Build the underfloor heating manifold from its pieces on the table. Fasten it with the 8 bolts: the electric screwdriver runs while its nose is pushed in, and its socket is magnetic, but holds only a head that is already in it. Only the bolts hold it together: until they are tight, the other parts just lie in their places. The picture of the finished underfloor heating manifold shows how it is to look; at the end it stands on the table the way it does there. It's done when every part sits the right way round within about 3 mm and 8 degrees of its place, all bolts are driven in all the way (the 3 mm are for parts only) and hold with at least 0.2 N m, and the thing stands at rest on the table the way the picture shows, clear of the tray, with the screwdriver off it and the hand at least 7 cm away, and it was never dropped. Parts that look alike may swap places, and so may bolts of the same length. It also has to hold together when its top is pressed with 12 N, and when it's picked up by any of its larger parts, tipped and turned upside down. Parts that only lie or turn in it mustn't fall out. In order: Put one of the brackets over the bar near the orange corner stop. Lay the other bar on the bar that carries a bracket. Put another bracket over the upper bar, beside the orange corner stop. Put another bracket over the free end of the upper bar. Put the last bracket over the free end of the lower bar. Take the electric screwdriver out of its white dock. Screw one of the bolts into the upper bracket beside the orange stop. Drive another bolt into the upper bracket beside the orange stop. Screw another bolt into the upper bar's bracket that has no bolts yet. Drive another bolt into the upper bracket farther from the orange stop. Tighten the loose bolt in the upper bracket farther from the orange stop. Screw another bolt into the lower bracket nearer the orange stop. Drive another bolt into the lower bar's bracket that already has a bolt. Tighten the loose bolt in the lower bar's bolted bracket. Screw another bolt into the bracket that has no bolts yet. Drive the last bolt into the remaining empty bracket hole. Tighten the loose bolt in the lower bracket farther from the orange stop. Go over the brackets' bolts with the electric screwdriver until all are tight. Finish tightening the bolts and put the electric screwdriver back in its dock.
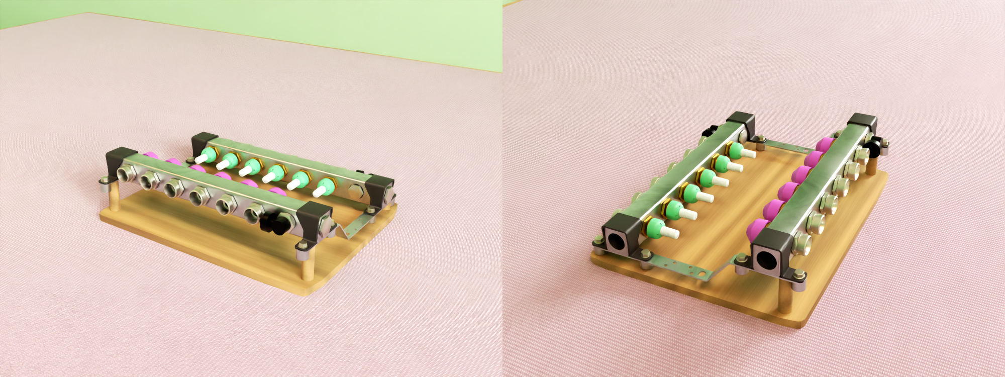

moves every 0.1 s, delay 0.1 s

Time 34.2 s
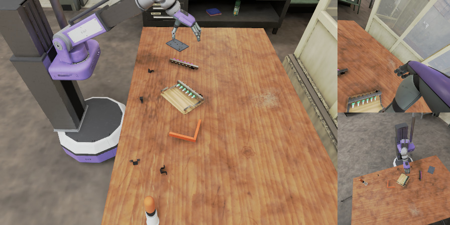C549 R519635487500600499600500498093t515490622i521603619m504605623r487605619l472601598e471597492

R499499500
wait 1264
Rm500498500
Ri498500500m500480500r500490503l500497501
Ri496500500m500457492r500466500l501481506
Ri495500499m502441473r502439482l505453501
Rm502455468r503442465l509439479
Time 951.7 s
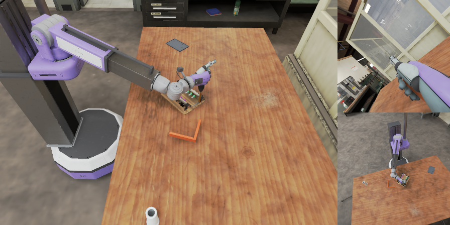C549 R544669478522501598597494478000t565595580i522530564m505529566r489529568l472537572e484668445

hold
hold
hold
hold
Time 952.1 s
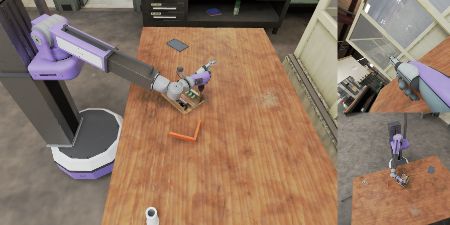C549 R544669478522501597597494478000t565595580i522530564m505529566r489529568l472537572e484668445

hold
hold
hold
hold
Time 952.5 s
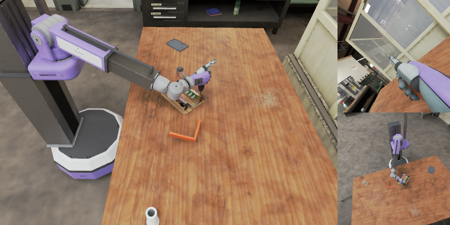C549 R544669478522501597597494478000t565595580i522530564m505529566r489529568l472537572e484668445

hold
hold
hold
hold
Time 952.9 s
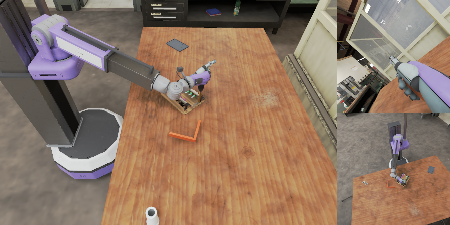C549 R544669478522501597597494478000t565595580i522530564m505529566r489529568l472537572e484668445

hold
hold
hold
hold
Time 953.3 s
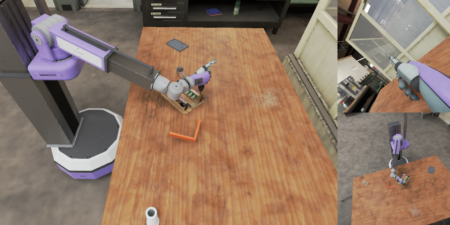C549 R544669478522501597597494478000t565595580i522530564m505529566r489529568l472537572e484668445

hold
hold
hold
hold
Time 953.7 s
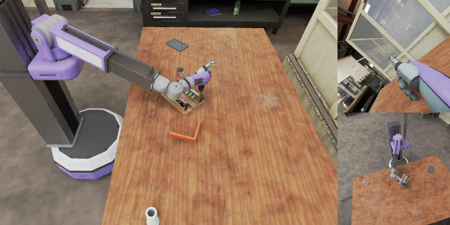C549 R544669478522501597597494478000t565595580i522530564m505529566r489529568l472537572e484668445

hold
hold
hold
hold
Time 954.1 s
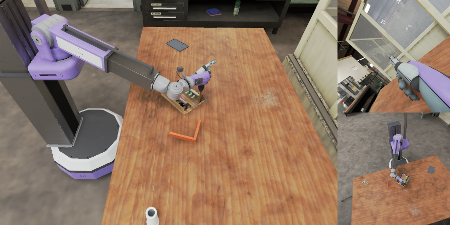C549 R544669478522501597597494478000t565595580i522530564m505529566r489529568l472537572e484668445

hold
R499500500501499500500
R498498500500498500500
R498497500500497500500
